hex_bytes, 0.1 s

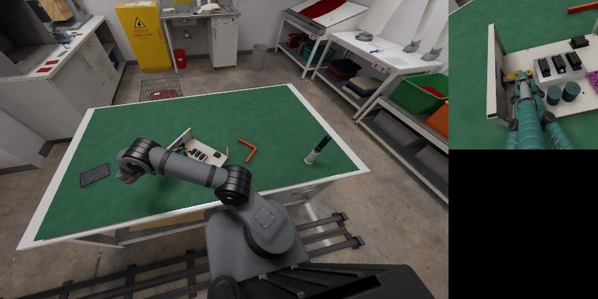R -250 693 510, 48 47 74, 86 -44 -27, 8. Base. Camera 772, 0 80 60, 100 0 0

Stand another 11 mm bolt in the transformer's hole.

7F47F67FF7D384B7FEF4B800800800
